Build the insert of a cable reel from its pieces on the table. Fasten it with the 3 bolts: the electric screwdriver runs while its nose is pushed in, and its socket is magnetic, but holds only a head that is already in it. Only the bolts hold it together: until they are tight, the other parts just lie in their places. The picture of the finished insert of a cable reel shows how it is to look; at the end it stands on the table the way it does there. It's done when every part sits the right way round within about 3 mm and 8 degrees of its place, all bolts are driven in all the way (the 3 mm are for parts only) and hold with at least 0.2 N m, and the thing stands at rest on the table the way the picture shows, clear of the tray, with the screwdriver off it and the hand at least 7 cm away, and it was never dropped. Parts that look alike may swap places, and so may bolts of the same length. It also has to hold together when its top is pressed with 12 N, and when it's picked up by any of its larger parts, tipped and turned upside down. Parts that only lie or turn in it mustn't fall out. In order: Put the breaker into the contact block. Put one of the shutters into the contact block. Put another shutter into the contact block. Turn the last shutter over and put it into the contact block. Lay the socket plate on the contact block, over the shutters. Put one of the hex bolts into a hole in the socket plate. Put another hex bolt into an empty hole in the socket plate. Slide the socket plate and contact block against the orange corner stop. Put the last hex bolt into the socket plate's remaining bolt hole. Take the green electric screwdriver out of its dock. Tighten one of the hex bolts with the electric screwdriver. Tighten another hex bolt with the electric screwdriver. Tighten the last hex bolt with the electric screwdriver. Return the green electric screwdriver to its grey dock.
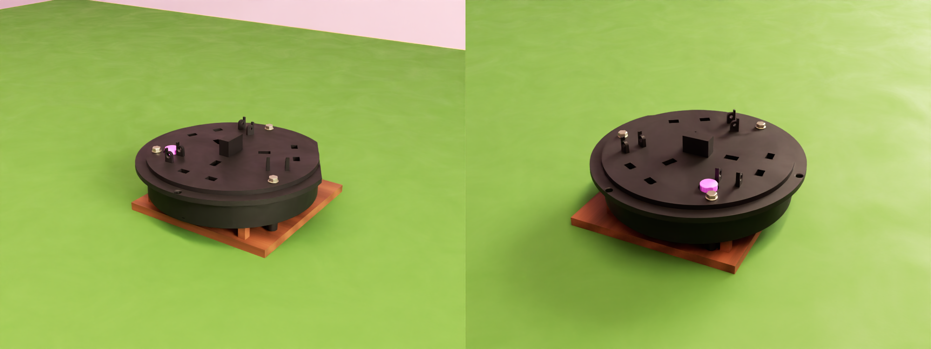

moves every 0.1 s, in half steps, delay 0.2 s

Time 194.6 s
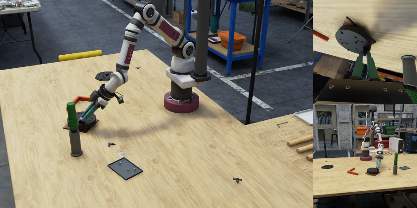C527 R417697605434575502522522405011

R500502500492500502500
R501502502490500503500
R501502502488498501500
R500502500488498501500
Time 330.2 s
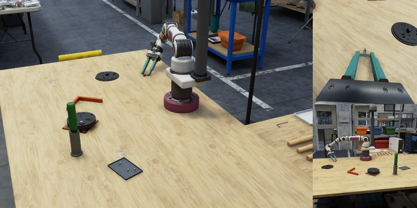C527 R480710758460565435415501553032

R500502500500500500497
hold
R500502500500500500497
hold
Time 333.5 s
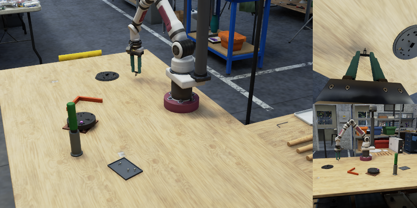C527 R467699741502600508413498548030

R483500476532500480500
R483500476532498482500
R485502475534498482500
R485504475534500482500
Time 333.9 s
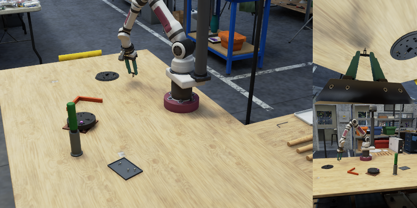C527 R463699735514594531412498547030

R485504475534500482500
R485506475534498482500
R483510476532498482500
R483514476529498485500
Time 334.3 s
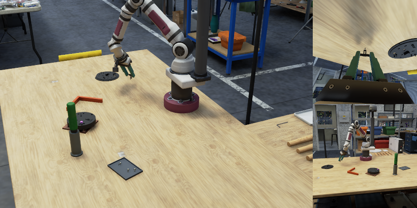C527 R460700730526581553411498546030

R485518477522498490500
R485522477512500492500
R486518473505500496500
R484512467
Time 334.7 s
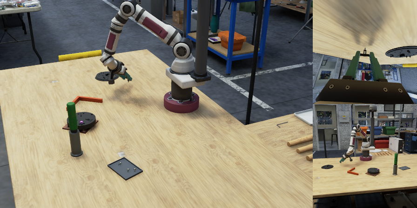C527 R456703725532567567410498544030

R482508466
R482508466
R483510470498500501500
R483510471494500502500
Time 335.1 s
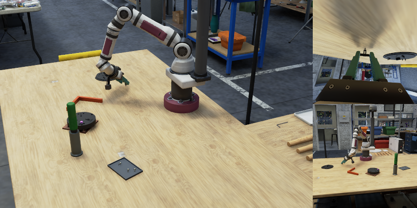C527 R453705718533565568410499544030

R484512473486500508500
R486512475477500513500
R490510480471500515500
R494508487465500516500
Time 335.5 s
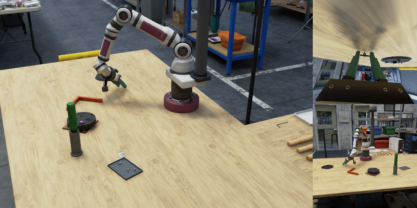C527 R450708712531570564410498544030

R496506493463500517500
R497506497463500517500
R499506498465502516500
R499504498466502518500
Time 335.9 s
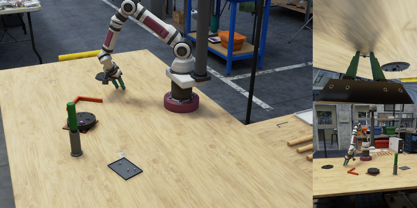C527 R448709710521587545410499544030

R499504498464500519500
R501504498463500517500
R502504499467500516500
R500502500471500515500
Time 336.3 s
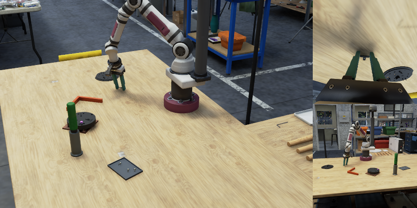C527 R449710709510597521411499545030

R500502500477500513500
R498502499486500508514
R499502498493500504510
R500500500
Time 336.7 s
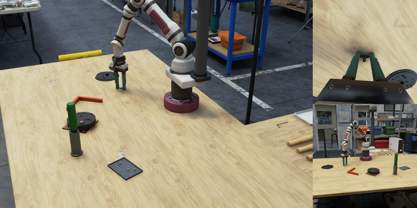C527 R449710709501600504411499545030

hold
hold
R500498500
R500496500
R500496500
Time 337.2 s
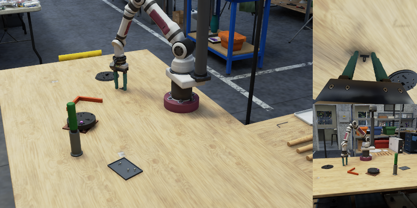C527 R449710709499600501411499545040

hold
hold
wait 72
R501500504503500497500
R504502507509500495500
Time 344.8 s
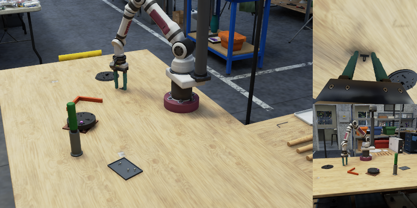C527 R449710710499600501411499545040

R507504510512500492500
R508506512514500492500
R505504511511500495500
R502502506508500498500
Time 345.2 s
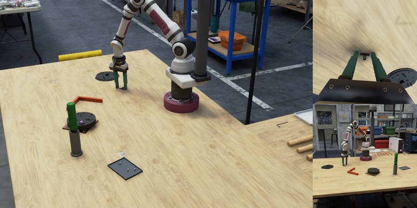C527 R450710711503600507411500545040

hold
R501502502
hold
R501502502500500500460
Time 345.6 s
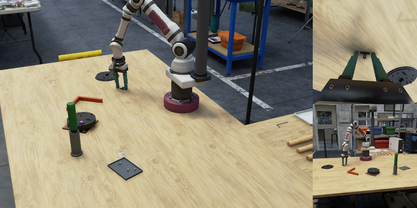C527 R450711712505599512411499545040

hold
hold
hold
hold
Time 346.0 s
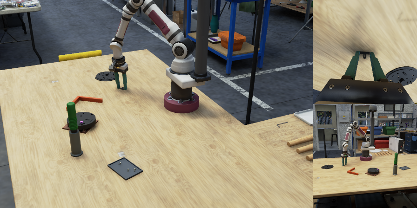C527 R450711712505599512411499545030

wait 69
R500498500
R500490500
R499476498500498500500
R499462496
R496456493499492498500
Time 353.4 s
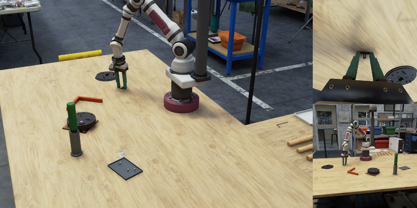C527 R450709712505599512411499545029

R495458489499484496500
R491466484497476497500
R489480476496470495500
R488492472496466495500
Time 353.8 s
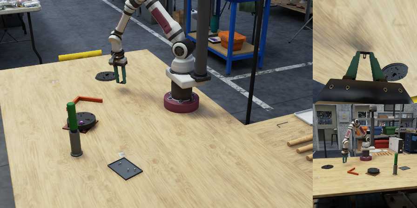C527 R449701710505599512407500538029

R487498470496462495500
R485498471496460495500
R485498471496460495500
R487498470494462495500
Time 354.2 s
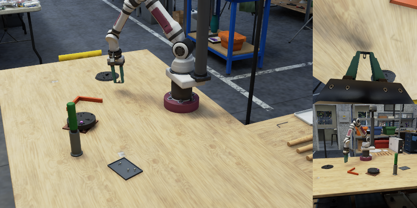C527 R447699705506599512401505513029

R489498470494462495500
R487498470495460497500
R487500470497460497500
R487498470496460495500
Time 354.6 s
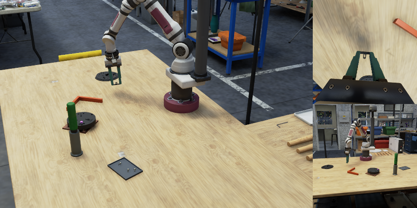C527 R444698699507599511402508485029

R487498470494462495500
R487496470495462497500
R485496471495462497500
R485496471497462497500
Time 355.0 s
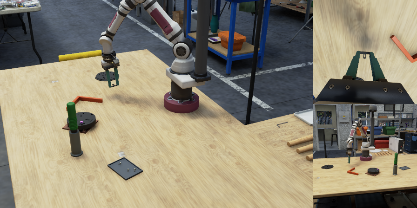C527 R441698693507599510410511457029

R487498470496460495500
R487498470495460497500
R487498470495462497500
R487496470495462497500
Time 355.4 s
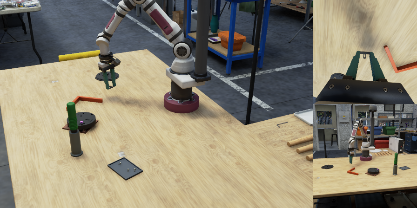C527 R438697686507599510426512433029

R487498468495460497500
R487498468495460497500
R487498470497460497500
R487496470497462497500
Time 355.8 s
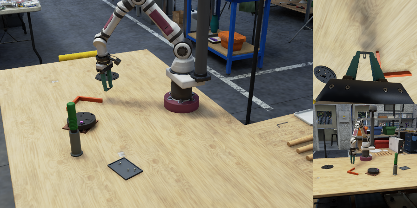C527 R435697680507599509448511415029

R487496468495462497500
R487498468495462497500
R487498468495460497500
R485498471496460499500
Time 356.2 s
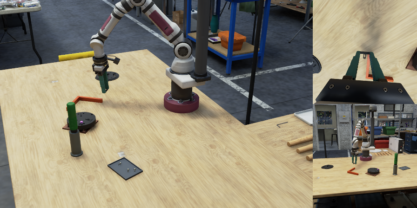C527 R433696674507599508474510404029

R485498471496460499500
R485498469496462499500
R485496469495462497500
R485498469495460497500
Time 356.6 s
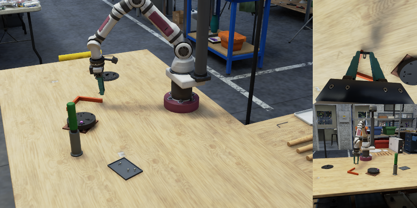C527 R430696667506600508503507400029

R485498469496460499500
R487500468496462499500
R484498467496462499500
R485498469496460499500
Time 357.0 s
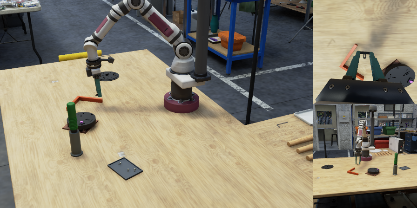C527 R427695661506600506531504405029

R484498467496460499500
R486498467496460499500
R485498469496460501500
R487498468496462501500
